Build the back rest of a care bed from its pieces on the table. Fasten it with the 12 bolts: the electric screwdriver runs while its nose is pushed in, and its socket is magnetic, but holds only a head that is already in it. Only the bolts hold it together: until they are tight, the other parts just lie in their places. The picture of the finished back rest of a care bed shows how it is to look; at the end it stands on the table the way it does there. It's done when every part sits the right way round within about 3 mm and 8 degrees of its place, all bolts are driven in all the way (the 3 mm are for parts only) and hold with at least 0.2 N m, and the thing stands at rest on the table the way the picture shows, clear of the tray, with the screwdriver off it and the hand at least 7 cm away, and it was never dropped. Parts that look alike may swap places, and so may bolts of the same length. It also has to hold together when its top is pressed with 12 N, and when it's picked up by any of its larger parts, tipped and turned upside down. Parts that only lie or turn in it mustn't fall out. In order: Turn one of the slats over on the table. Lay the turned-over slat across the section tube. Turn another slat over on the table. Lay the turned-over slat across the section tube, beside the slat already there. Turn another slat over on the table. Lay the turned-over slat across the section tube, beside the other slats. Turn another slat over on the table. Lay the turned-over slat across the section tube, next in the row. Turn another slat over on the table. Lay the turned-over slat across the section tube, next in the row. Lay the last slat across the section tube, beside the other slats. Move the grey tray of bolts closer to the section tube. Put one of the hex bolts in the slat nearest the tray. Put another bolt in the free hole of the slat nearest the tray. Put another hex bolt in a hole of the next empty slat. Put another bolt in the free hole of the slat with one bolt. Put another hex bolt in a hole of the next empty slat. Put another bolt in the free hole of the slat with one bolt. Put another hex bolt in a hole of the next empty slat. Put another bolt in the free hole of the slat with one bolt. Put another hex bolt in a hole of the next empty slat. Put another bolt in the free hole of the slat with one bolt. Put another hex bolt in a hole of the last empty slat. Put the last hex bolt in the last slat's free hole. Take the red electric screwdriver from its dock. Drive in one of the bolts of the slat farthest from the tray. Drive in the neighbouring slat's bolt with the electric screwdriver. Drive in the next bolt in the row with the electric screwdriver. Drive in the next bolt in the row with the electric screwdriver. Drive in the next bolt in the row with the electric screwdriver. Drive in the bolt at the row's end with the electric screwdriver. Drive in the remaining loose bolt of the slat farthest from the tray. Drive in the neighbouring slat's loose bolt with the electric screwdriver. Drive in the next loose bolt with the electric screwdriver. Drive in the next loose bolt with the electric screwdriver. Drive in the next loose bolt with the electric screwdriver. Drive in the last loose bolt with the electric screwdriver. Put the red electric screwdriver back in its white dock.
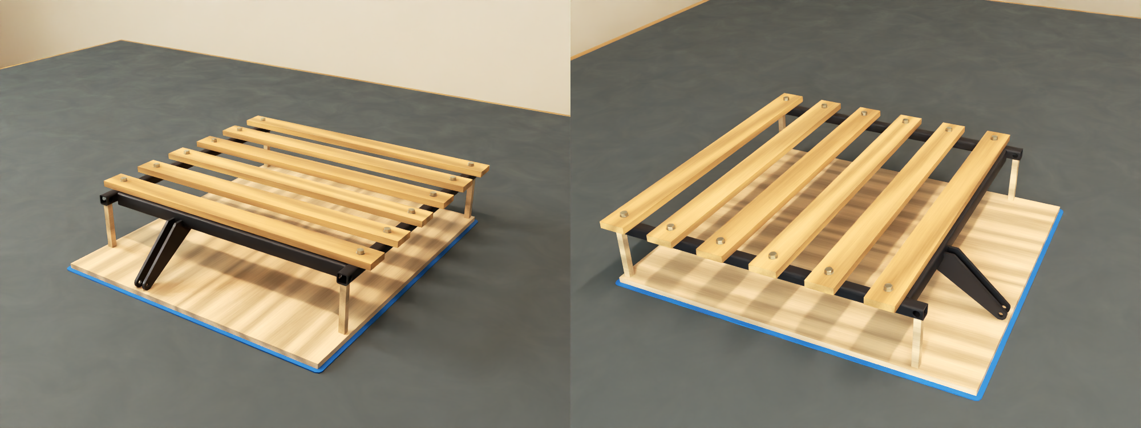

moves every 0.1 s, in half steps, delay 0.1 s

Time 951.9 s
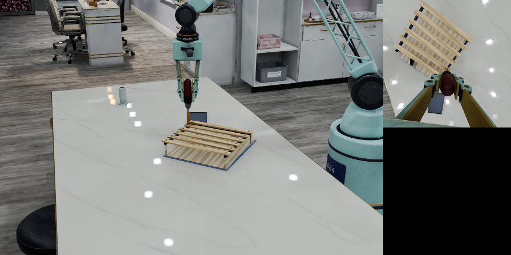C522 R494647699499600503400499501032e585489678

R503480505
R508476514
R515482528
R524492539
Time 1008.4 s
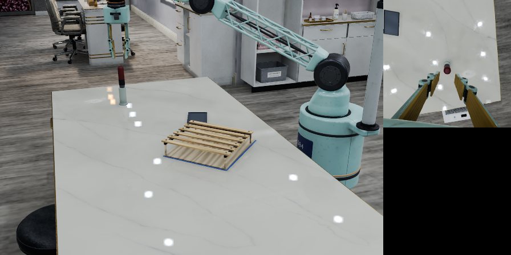C522 R404629821499600504400499502052e514557774

hold
hold
hold
hold
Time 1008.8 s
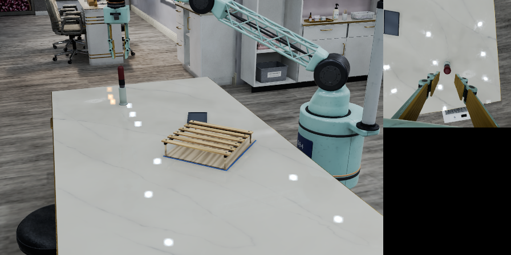C522 R404629821499600504400499502052e514557774

hold
hold
hold
hold
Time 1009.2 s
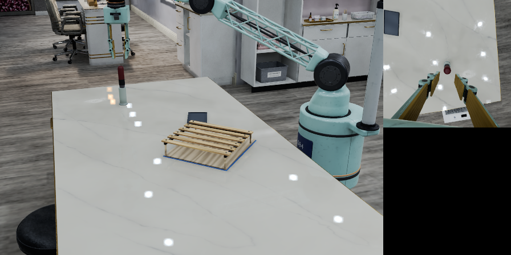C522 R404629821499600504400499502052e514557774

done
